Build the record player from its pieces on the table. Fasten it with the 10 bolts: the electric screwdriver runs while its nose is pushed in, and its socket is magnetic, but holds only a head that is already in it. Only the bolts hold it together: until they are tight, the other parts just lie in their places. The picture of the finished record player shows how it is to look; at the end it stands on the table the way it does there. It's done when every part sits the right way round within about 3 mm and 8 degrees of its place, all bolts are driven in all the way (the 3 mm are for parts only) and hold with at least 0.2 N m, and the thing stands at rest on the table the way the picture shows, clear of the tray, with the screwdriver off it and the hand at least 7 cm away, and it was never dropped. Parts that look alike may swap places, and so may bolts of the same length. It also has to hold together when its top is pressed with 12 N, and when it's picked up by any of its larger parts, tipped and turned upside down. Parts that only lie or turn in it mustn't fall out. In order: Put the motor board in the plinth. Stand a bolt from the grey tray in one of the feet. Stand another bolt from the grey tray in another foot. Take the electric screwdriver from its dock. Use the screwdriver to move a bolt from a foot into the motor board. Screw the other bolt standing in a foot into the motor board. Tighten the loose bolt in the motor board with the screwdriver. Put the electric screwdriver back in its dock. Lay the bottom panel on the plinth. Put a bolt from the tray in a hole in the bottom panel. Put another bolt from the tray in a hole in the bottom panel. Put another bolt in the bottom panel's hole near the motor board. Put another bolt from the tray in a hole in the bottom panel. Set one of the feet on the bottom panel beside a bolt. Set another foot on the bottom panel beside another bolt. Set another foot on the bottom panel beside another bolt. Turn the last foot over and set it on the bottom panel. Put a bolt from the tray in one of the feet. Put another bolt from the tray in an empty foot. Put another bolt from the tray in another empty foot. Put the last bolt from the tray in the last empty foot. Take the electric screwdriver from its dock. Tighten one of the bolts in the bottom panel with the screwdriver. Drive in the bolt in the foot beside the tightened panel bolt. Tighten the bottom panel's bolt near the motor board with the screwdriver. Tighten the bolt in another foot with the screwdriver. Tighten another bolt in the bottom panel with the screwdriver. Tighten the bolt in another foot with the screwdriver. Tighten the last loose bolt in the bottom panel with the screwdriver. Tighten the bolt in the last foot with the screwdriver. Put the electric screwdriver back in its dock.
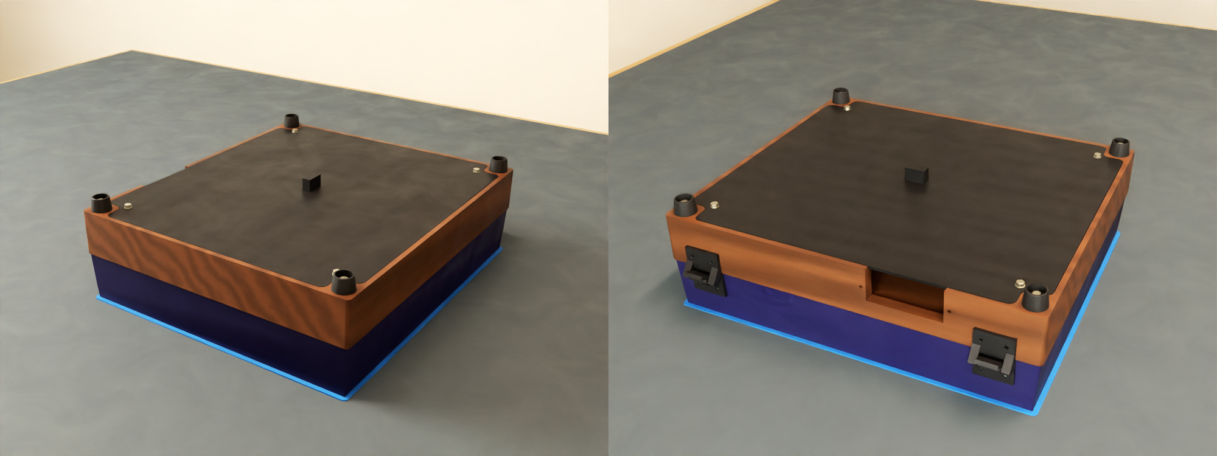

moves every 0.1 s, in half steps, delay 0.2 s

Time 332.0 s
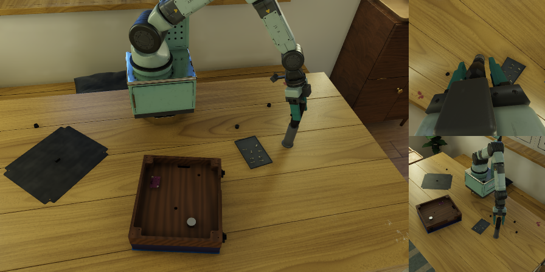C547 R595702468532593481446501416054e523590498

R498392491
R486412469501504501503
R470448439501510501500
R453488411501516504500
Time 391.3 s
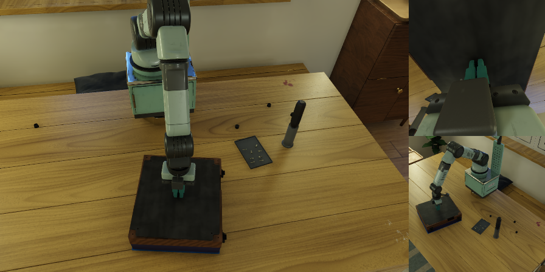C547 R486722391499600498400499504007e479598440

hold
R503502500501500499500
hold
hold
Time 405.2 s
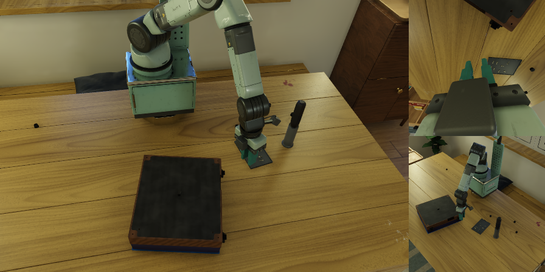C547 R545710421509600498445507583023e512592470

R565512573497542497500
R556524566497536497505
R541536552497528497500
R528544537497520497500
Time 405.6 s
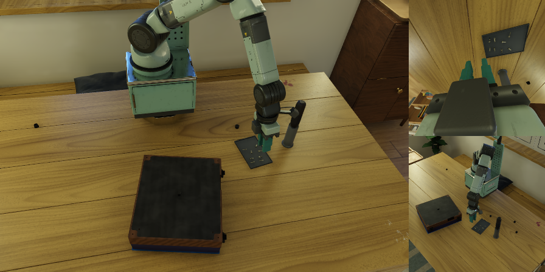C547 R560712436511599494474509596023e521593484

R514550525499512499497
R509556519501508499500
R506556510
R501556504500502500500
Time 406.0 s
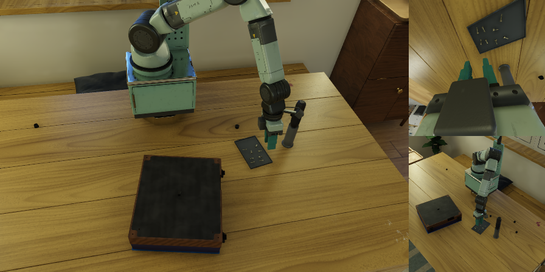C547 R566720444511599491489510599025e528599490

R500556500
R499554499
R500546500
R501532499
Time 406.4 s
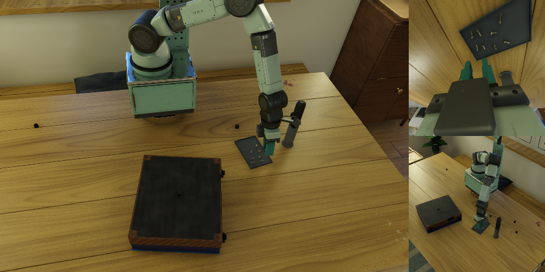C547 R567732446511599491491510599025e532606487

R500518500
hold
hold
hold
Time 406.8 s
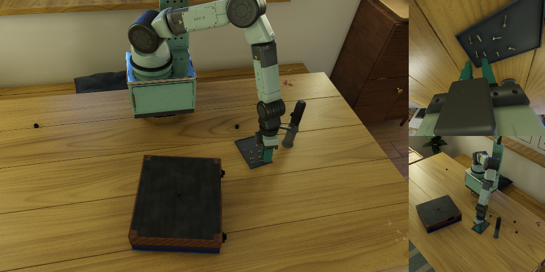C547 R567739445511599491491510599025e534612485

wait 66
R500500500500500500485
R500502500
R500506500
R500510500
R499510501
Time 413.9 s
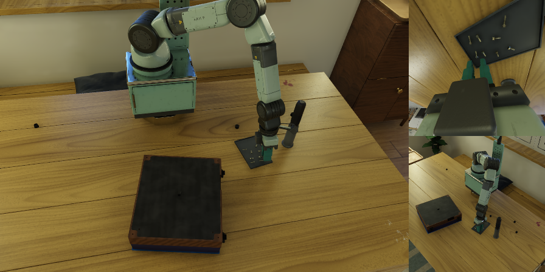C547 R567739446511599491491510599011e534612484

R499508501
R500508500
R500508500
R500508500
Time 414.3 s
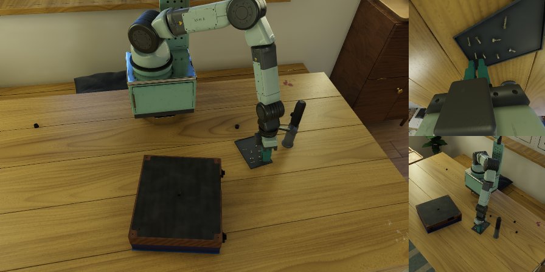C547 R567741446511599491491510599010e534613484

R500508500
hold
R500504500
R500504500
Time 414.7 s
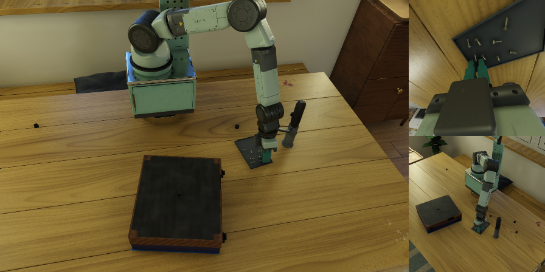C547 R567743446511599491491510599010e534614483

R500504500
hold
R501504499
R501506499
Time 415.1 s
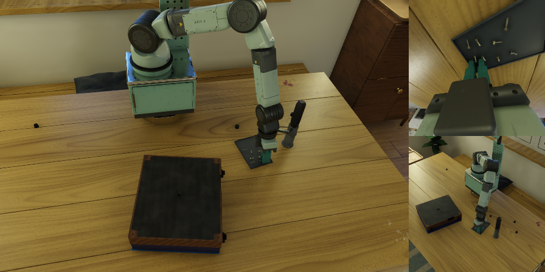C547 R567744446511599491491510599011e535615483

R500500500
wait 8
R500500500500500500490
hold
hold
hold
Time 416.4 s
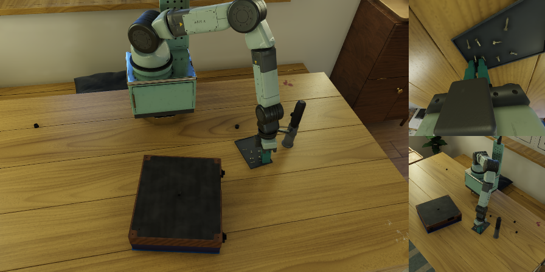C547 R567743446511599491491510599010e535615483

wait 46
R500486500
R500466500
R500438500
R499420501
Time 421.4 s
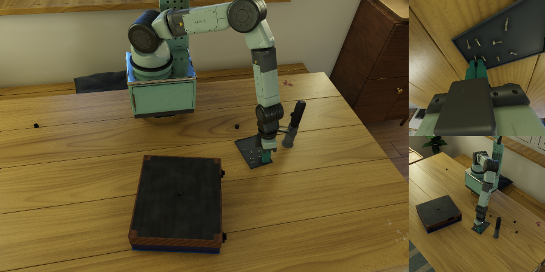C547 R567743446511599491491510599006e534614483

R498408491500502497500
R493404480502502493500
R486408457502504485500
R476426433503508479500
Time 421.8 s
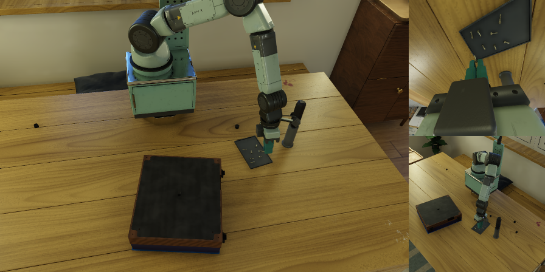C547 R567728445512599491492510599006e530603488

R466456413504510475500
R459482408505510472500
R450496408503510470500
R447498413502510469500e383504377
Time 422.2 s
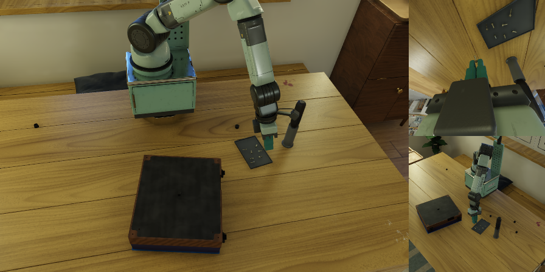C547 R562713433525597492498509600006e517591477

R444498416502510469500
R444496419500510470500
R440494420500510470500
R433492421500510470500
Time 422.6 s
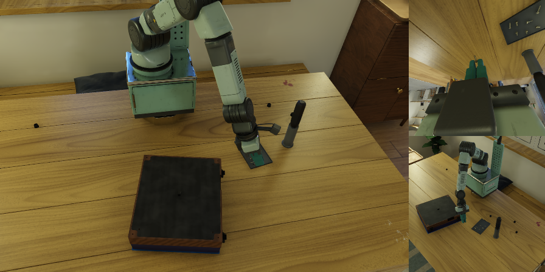C547 R551712415544589491507507600006e493592452

R427490421499510469500
R424492420498510470500
R424494426498510470500
R422494430496510469500
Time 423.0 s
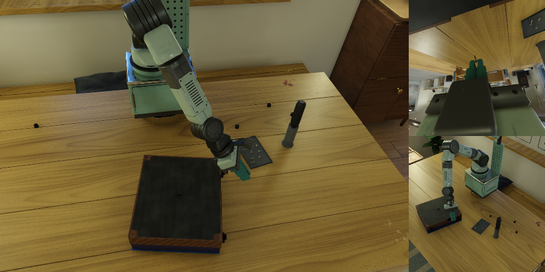C547 R538710399560579487515505599006e462599436

R418496434496510469500
R416496441495508470500
R411496448496508471500
R405494450496508471500
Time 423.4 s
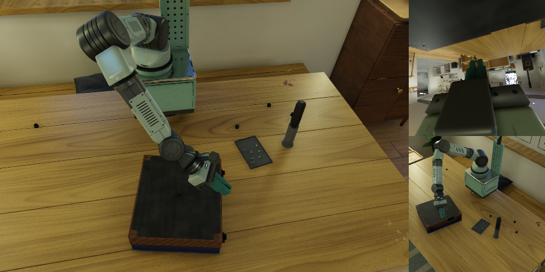C547 R522709385575564480523503597006e437611431

R404494452493508471500
R401496452493510471500
R405496456493508471500
R399494459492508473500
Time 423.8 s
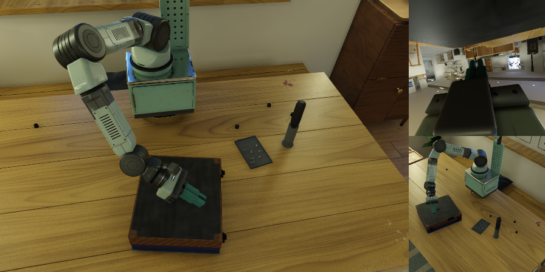C547 R503708374585546473529502596006e420620433

R402494464492508473500
R397494465492510473500
R403494471492508475500
R408496477490508477500
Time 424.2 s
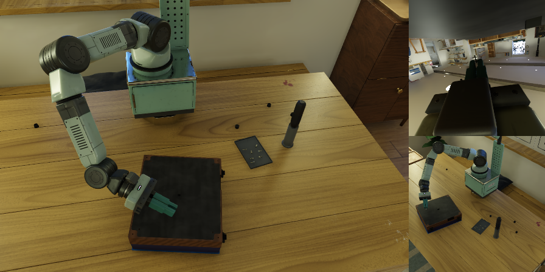C547 R483707366590528466535501594006e408630436

R424504484493506480500
R447518491495504486500
R469526495496502493500
R485534498499502496500
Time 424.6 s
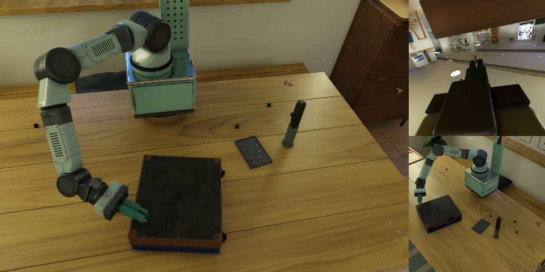C547 R464706361591510460540500592006e399641440

R493536498
R499534499
R499524499
R500512500
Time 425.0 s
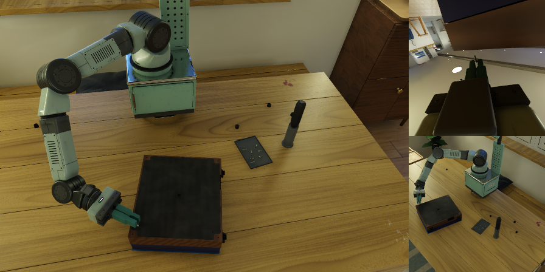C547 R459713361591506459541500591006e398649440

hold
hold
hold
hold
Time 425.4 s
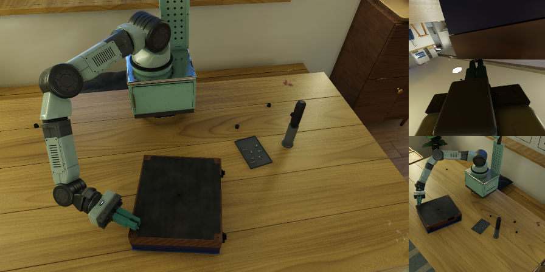C547 R459716361591506459541500591006e399652439

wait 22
R501502501
R501504501
R501504501501500501500
hold
hold
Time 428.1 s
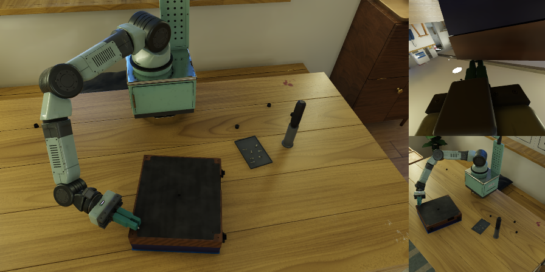C547 R459716361591506459541500591006e399652440

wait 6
R501500499
R503500500503502500500
hold
R500500500
hold
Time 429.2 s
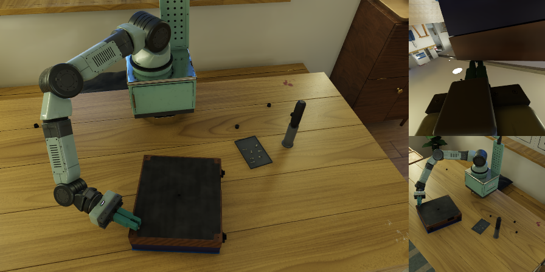C547 R460716361591507459541499591006e399652439

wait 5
R500502500
hold
R500504500
hold
